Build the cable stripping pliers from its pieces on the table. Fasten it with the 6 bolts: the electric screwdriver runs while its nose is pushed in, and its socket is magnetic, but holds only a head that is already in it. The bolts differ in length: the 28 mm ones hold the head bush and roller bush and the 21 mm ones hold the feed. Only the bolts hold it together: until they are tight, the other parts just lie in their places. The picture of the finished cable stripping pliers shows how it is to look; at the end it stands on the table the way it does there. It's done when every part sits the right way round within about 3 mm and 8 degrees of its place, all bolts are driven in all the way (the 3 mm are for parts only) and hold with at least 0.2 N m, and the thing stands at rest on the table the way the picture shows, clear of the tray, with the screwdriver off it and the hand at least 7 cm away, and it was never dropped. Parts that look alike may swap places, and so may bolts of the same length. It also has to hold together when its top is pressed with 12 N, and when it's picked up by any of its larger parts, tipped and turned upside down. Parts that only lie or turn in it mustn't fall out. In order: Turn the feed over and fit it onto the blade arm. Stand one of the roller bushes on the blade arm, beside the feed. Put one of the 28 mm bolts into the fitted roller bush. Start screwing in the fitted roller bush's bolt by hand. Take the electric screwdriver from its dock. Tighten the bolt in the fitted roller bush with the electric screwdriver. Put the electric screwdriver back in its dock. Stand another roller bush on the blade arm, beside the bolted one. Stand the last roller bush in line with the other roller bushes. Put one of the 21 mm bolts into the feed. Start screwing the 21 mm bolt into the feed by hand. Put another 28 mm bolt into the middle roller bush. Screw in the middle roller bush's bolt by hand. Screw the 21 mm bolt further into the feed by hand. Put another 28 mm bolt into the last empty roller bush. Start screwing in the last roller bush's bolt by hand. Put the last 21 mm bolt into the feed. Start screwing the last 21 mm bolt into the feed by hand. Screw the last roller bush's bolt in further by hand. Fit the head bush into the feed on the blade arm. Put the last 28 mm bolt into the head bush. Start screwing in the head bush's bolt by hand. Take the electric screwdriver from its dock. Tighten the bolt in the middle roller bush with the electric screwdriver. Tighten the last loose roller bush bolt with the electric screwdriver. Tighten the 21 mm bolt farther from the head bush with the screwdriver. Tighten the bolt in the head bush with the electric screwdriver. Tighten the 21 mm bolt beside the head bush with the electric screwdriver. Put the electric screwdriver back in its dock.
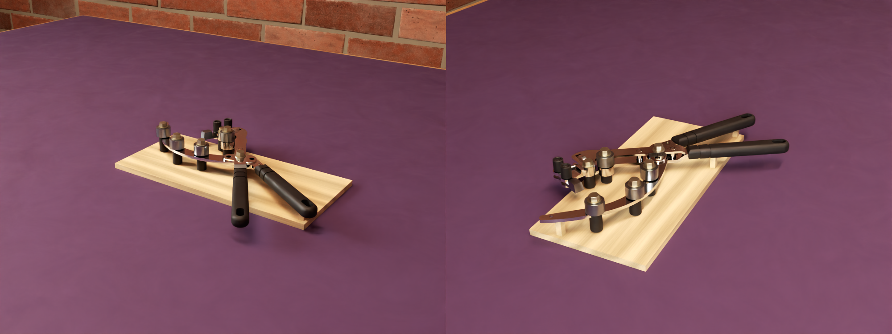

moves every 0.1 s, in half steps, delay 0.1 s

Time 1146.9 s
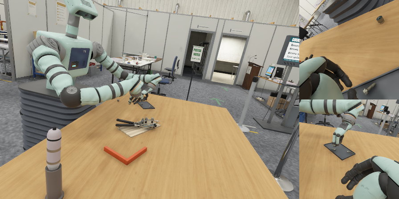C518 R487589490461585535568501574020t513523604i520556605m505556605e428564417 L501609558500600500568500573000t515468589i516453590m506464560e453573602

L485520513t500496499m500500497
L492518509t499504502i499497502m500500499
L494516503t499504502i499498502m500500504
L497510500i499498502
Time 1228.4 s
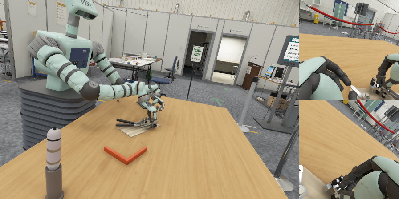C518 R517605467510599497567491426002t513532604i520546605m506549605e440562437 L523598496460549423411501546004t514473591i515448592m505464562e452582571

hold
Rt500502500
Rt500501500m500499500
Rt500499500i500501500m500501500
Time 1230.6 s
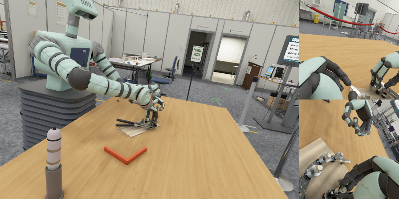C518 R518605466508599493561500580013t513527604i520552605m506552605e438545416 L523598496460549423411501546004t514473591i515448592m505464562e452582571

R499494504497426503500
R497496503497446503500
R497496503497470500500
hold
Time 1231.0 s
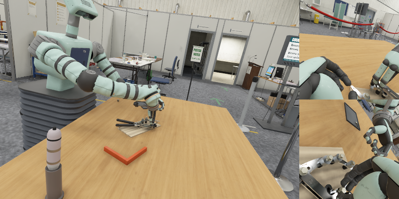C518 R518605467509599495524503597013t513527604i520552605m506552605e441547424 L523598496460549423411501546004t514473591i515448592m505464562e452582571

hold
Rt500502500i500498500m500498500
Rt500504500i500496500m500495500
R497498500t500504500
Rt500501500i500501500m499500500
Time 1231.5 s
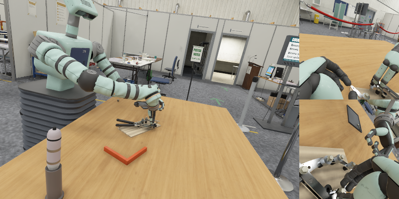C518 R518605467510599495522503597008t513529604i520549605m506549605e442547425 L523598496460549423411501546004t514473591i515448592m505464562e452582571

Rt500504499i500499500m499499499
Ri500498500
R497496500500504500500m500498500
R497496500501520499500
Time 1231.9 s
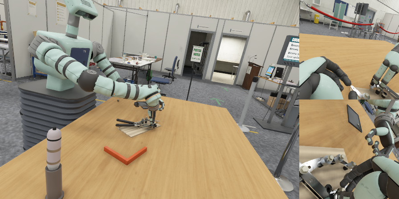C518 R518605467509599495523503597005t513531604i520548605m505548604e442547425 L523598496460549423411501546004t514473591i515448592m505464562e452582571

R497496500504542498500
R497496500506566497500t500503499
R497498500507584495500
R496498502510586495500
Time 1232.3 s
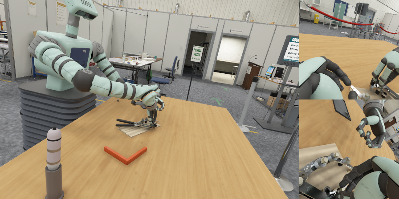C518 R518605466508599493559500581003t512532604i520548605m505547605e438544416 L523598496460549423411501546004t514473591i515448592m505464562e452582571

R494498503511584497500e487512488
R497498503510588495500t502502500m500499500
R499498501510594493500i500498499
R499498501510596493500
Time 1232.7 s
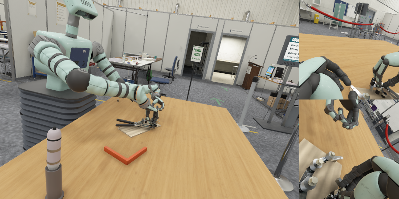C518 R517605466508600496596494527003t512532604i520548605m505547605e435549415 L523598496460549423411501546004t514473591i515448592m505464562e452582571

R499498501508596494500m500499499
R499498501507596495500
R499498501507594495500
R499498501506578497500t502503499i499499500e521524571
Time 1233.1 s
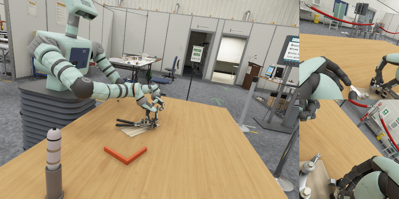C518 R517605466509600497593491464003t512532604i520547605m505547605e437556424 L523598496460549423411501546004t514473591i515448592m505464562e452582571

R499498501504558498500
R497498500501534499500
Rt500503499
hold
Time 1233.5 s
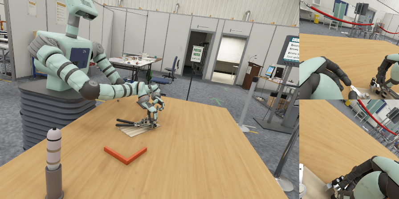C518 R517605467510599497567491427003t513532604i519547605m505547605e440561436 L523598496460549423411501546004t514473591i515448592m505464562e452582571

hold
hold
Rt500501500
Rm500499500
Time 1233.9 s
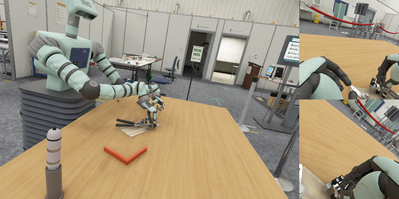C518 R517605467510599497567491427002t513532604i519547605m505547605e440561436 L523598496460549423411501546004t514473591i515448592m505464562e452582571

Rt500499500i500501500m500501500
R499496499500502500500t500499500i500502500m500502500
Rt500498500i500503500m500503500
R497498500t500497500i500503500m500503500
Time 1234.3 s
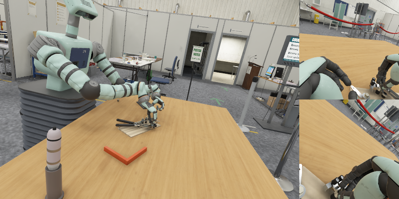C518 R517605466510599497567491426005t513531604i519548605m505548605e440561436 L523598496460549423411501546004t514473591i515448592m505464562e452582571

R497498500t500497500m500503500
hold
Ri500502500
R497494500t500499500
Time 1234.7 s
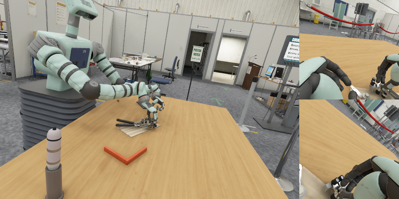C518 R517605466510599497567491426011t513528604i520551605m505552605e440561436 L523598496460549423411501546004t514473591i515448592m505464562e452582571

R497488500t500499500
R497482500m500501500
R500478500t500499500
R500482500
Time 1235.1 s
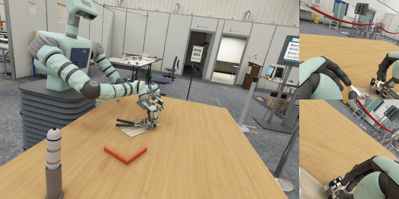C518 R517602467510599497567491426013t512527604i520552605m505552605e441560436 L523598496460549423411501546004t514473591i515448592m505464562e452582571

R497488500
R497492500
hold
hold
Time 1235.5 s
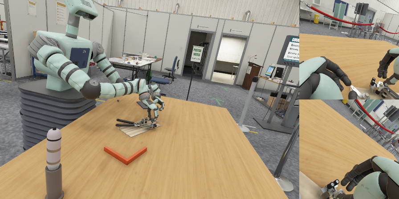C518 R517601467510599497567491426013t512527604i520552605m505553605e441560436 L523598496460549423411501546004t514473591i515448592m505464562e452582571

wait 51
R496494502
R496488502500498500500
R497482500500494500500
R496482499500488500500
R494488500500478500500
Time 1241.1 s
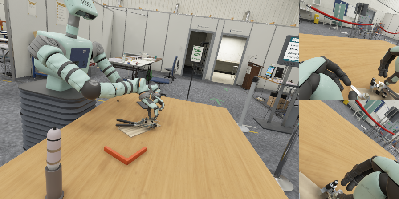C518 R517598467510599497569491428013t512527604i520552605m505553605e441559434 L523598496460549423411501546004t514473591i515448592m505464562e452582571

R492492503501470501500
R492494503500466503500e492484465
R492496503500464503500
R490496502501464501500
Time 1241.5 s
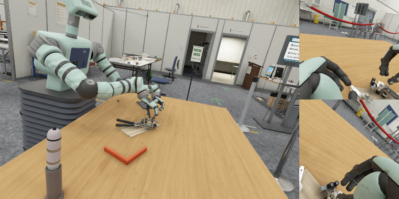C518 R516598467509600499582492444013t512526604i520552605m505553605e439557428 L523598496460549423411501546004t514473591i515448592m505464562e452582571

R490496502501464501500
R492496503501464501500
R492498503500462503500
R492498503500462503500
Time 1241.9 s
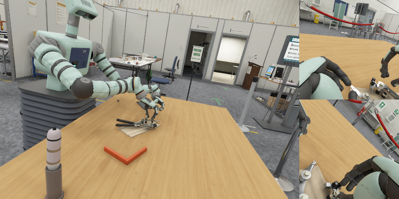C518 R514598468508600502596493472013t512526604i520552605m505553605e436555419 L523598496460549423411501546004t514473591i515448592m505464562e452582571

R492498503501464501500
R492496503501464501500
R493496505500464503500
R493496505499464501500
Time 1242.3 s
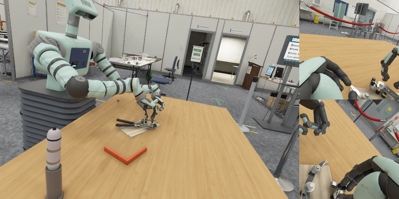C518 R513598469505600504600495501013t512526604i520552605m505553605e433552415 L523598496460549423411501546004t514473591i515448592m505464562e452582571

R493496505499464501500
R492496503500464503500e498482487
R492496503501462501500
R492498503500462500500
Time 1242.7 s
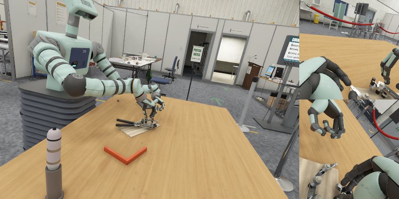C518 R512598470503600504596496529013t512526604i520552605m505553605e432549412 L523598496460549423411501546004t514473591i515448592m505464562e452582571

R490498505499464501500
R493496505499464501500
R493496505499464501500
R492496503499464501500
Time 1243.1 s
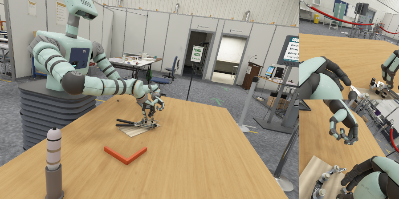C518 R511598471501600504584497554013t512526604i520552605m505553605e433547411 L523598496460549423411501546004t514473591i515448592m505464562e452582571

R490496505499462501500
R490498505499462501500
R490498505497464500500
R492496506497464500500
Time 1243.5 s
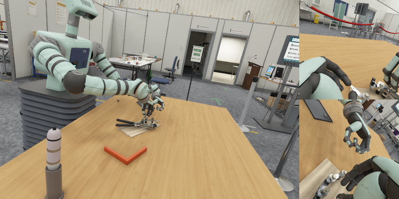C518 R510598472500600503568498574013t512526604i520552605m505553605e434547412 L523598496460549423411501546004t514473591i515448592m505464562e452582571

R492496506499462501500
R492496506499462501500
R493496505499464499500
R492496503499464499500
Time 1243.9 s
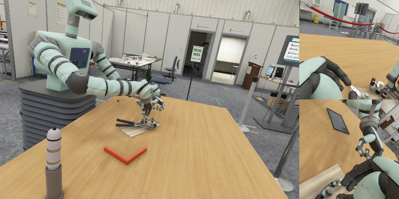C518 R508598473499600501541499591013t512526604i520552605m505553605e436549417 L523598496460549423411501546004t514473591i515448592m505464562e452582571

R490498505497464500500
R492498506497464500500
R493498505497470500500
R493502502499476499500
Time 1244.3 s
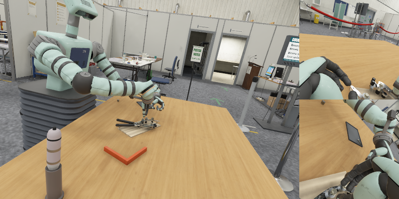C518 R507598474499600500517500599013t512526604i520552605m505553605e439549421 L523598496460549423411501546004t514473591i515448592m505464562e452582571

R494502500500486500500
R496502502499494501500
hold
R497498500
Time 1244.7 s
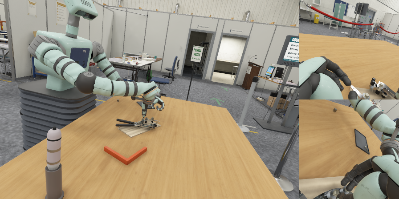C518 R506599475499600499505501600013t512527604i520552605m505553605e440549424 L523598496460549423411501546004t514473591i515448592m505464562e452582571

hold
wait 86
R496496502
R494496503501500499500
R496500502
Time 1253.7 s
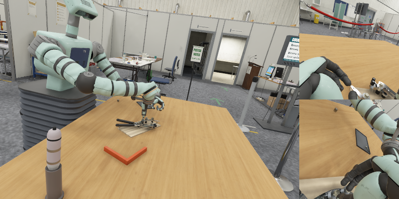C518 R506599475499600499505501600013t512526604i520552605m505553605e440549423 L523598496460549423411501546004t514473591i515448592m505464562e452582571

R497504500
R497510500
R497514500
R499512501
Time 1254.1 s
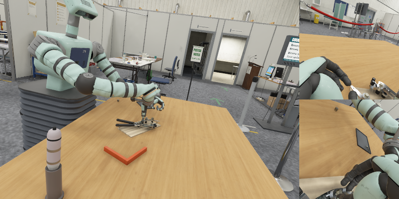C518 R506602475499600499505501600013t512526604i520552605m505553605e440551424 L523598496460549423411501546004t514473591i515448592m505464562e452582571

R499508501
hold
R497498500
Rt500501500i500499500m500499500
Rt500504500i500496500m500496500
hold
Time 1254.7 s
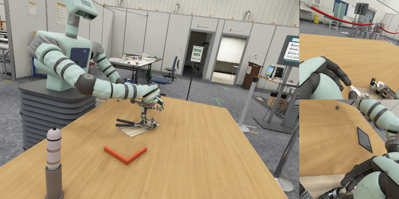C518 R506603475499600499505501600013t512527604i520552605m505553605e440552424 L523598496460549423411501546004t514473591i515448592m505464562e452582571

Rt500504500i500496500m500496500
Rt500501500i500499500m500499500
Rt501503499
R497498500499502499500t501504499i500498500m500499500
